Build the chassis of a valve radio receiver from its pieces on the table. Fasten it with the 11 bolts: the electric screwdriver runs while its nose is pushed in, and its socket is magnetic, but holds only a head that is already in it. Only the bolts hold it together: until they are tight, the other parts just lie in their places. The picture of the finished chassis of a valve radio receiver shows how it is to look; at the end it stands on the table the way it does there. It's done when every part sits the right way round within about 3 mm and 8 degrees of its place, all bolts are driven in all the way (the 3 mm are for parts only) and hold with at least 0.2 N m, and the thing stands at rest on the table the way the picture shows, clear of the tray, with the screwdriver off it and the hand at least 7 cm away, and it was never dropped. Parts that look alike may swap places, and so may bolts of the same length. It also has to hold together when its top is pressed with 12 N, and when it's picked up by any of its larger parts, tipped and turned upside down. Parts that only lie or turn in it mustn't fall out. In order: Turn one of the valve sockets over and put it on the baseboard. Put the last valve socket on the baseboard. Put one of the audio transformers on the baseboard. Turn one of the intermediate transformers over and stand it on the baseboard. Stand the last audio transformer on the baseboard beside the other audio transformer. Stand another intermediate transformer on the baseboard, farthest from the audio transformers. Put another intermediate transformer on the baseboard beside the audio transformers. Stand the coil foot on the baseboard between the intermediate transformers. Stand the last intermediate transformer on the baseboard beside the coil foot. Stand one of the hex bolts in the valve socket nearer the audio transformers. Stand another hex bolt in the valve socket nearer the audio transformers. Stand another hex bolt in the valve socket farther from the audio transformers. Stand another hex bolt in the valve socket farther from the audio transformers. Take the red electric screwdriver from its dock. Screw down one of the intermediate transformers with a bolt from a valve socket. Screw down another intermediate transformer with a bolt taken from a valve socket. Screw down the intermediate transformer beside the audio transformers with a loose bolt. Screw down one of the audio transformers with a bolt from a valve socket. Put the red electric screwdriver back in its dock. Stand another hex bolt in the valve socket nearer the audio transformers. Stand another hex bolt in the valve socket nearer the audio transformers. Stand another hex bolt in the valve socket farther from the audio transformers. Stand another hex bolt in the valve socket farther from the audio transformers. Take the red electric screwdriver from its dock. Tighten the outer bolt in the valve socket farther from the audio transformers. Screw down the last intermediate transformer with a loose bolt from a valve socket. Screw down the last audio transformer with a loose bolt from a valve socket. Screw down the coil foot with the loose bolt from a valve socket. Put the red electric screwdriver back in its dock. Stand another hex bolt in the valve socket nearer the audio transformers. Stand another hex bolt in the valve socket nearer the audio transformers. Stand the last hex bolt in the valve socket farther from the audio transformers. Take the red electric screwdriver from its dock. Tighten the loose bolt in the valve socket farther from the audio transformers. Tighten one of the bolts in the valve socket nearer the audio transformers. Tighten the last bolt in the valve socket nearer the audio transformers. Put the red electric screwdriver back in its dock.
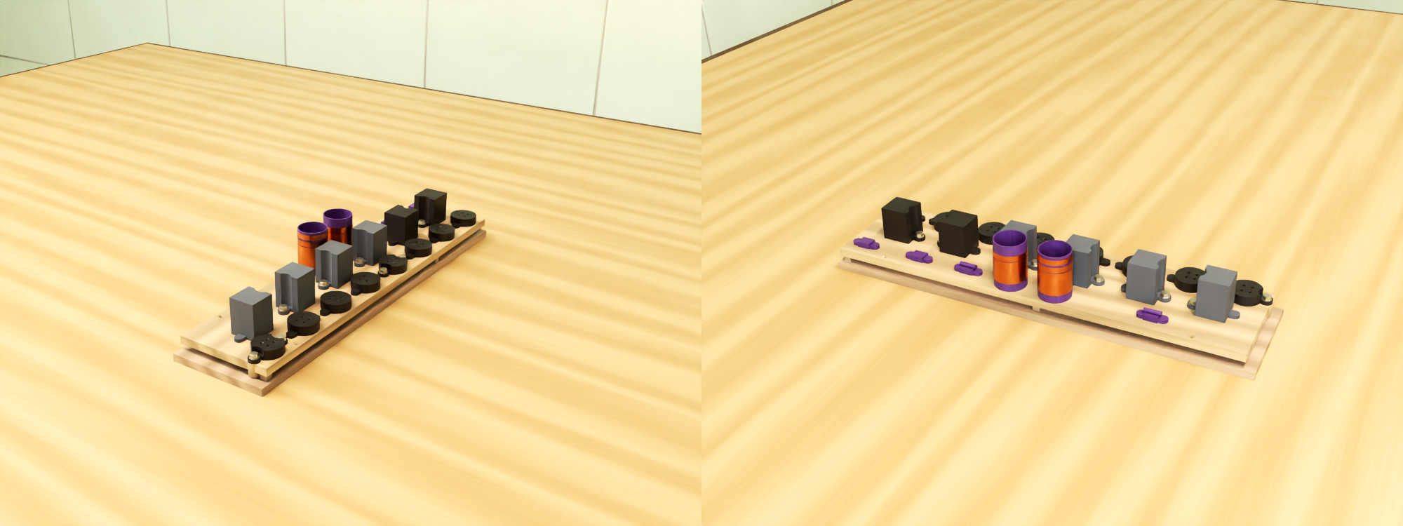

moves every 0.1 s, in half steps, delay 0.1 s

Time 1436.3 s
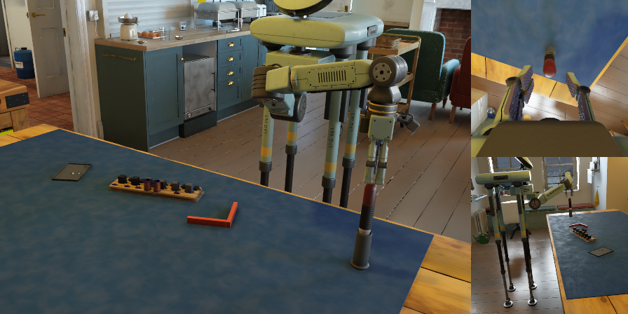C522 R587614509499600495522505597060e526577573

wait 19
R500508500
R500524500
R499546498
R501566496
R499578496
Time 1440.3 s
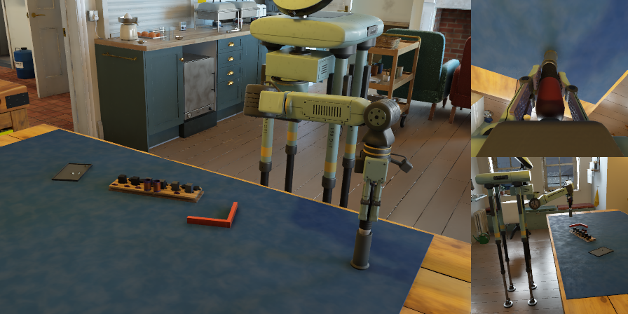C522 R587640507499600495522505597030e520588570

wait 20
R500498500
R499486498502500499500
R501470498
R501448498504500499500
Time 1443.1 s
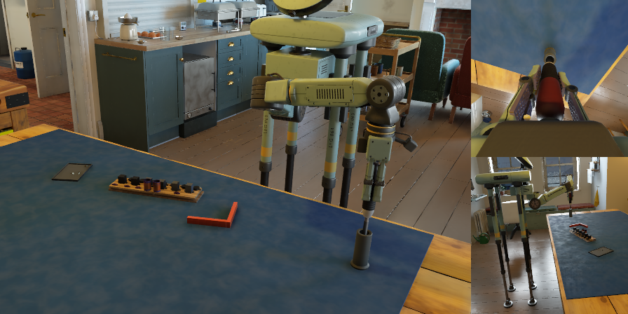C522 R587620506500600500522500597030e527580571

R495408506500504500500
R476422524500514500500
R453448544500524500500
R432474558500530500500
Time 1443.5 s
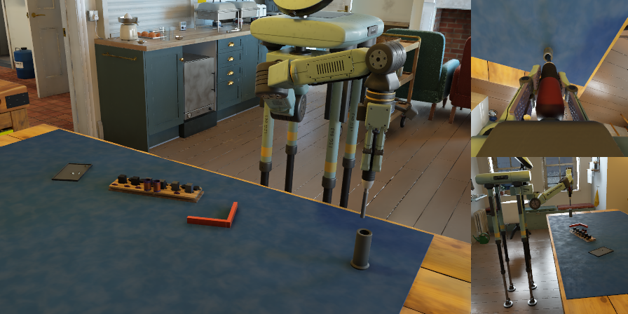C522 R583605510500600499529500596030e528574574

R424492565502536499500
R422504572502538501500
R424510571502538501500
R424510571502538499500
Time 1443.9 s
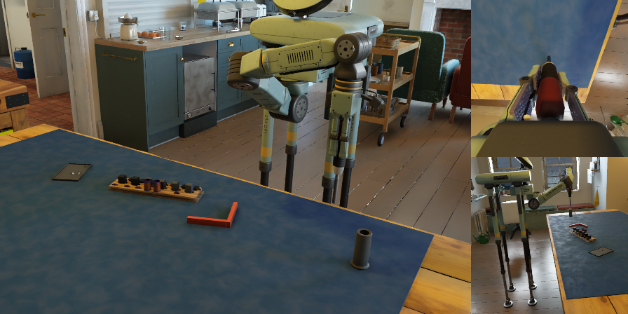C522 R567604524500600499553501585030e508570584

R423508570502536499500
R425508569502538499500
R428508566502538499500
R430510565502536501500e438516565
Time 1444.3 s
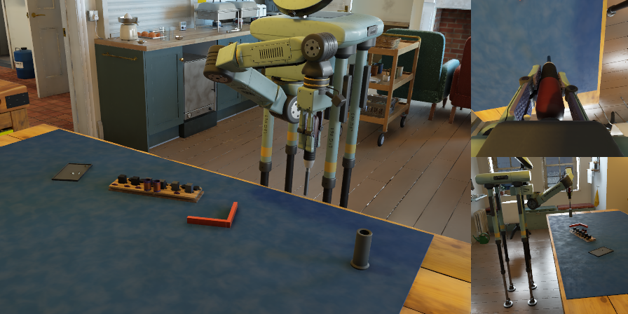C522 R551606539500600499575501567030e491568600

R429512568502538501500e437536561
R426510566502538499500
R426506566502538499500
R426502566502538499500
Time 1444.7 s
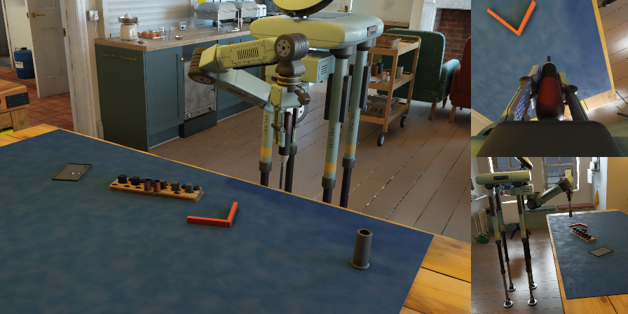C522 R535608553500600499590500544030e478573615

R423502570500538500500
R421504570500538500500
R423504570502538499500
R423506570502538499500e487502607
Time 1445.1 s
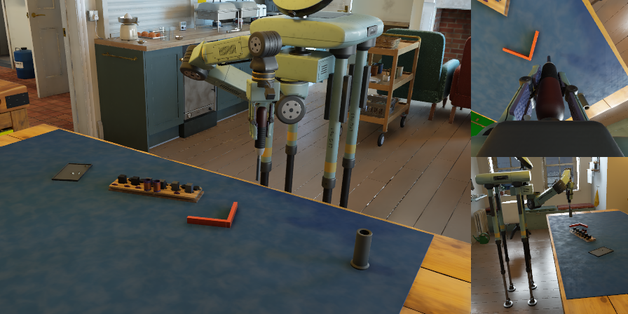C522 R519609568500600499599500517030e470574637

R424508567502536501500
R425508569502536501500
R423508570500538500500
R420504568500538500500
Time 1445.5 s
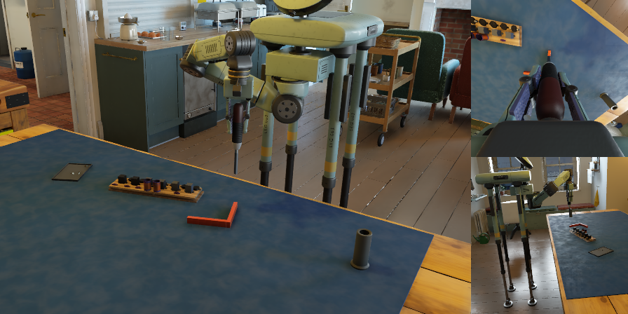C522 R502611583500600499599500489030e468576660

R419502569502536499500
R423504570502536501500e526508590
R431508567501536502500e533502586
R440512558501532502500
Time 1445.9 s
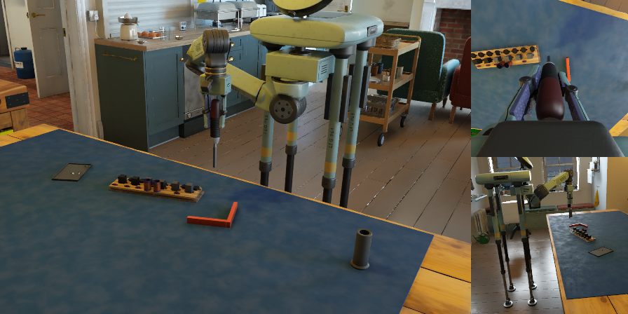C522 R485612598500600500592500461030e471580681

R449516547500526500500e526500557
R468530531500516500500e528486544
R482540516501508502500
R491544505501504502500
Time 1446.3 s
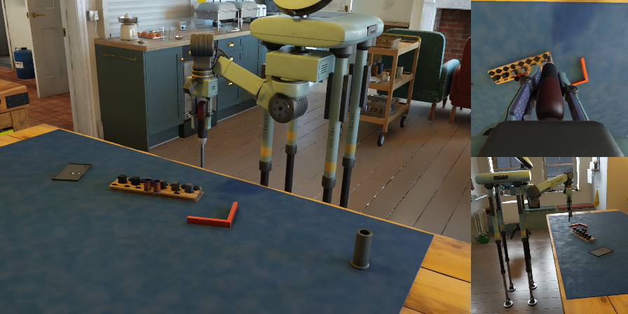C522 R476618607500600500584500447030e477580694

R496544499
R499538498
R501530498
R501518498
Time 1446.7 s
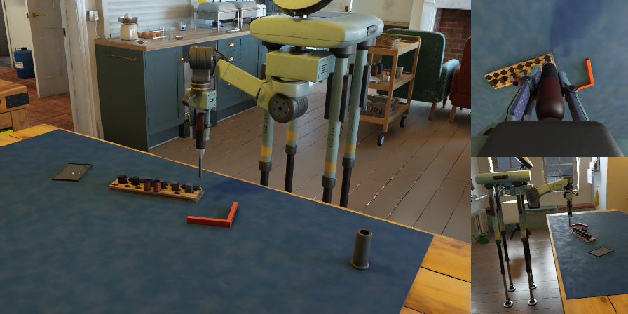C522 R475627607499600500584500445030e477584696

R502504499
hold
hold
hold
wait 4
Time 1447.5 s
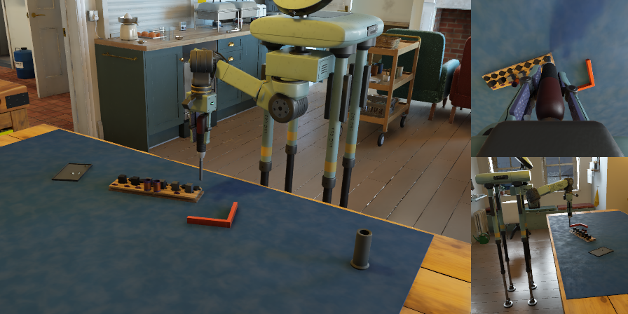C522 R475629607499600500584500446030e476585696

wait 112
R499502498
R498506494
R498508492
R500506492
R500506494
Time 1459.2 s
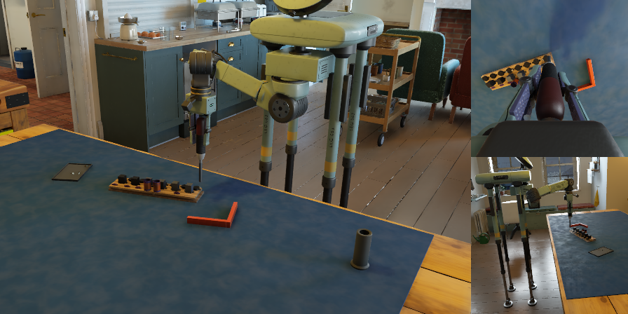C522 R475630606499600500584500445030e475585695

R498506494
R499508496
R499508498
R500508500
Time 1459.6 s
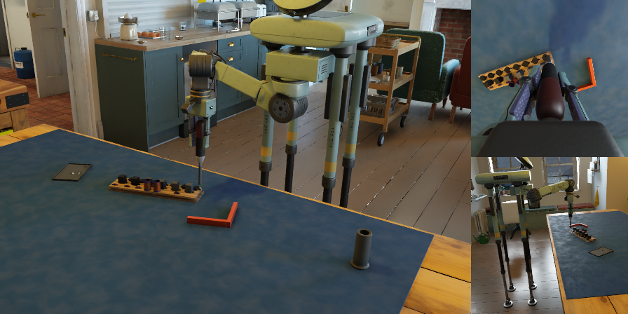C522 R475632605499600500584500446030e475586694

R500506500
R500504500
R500502500
R500502500
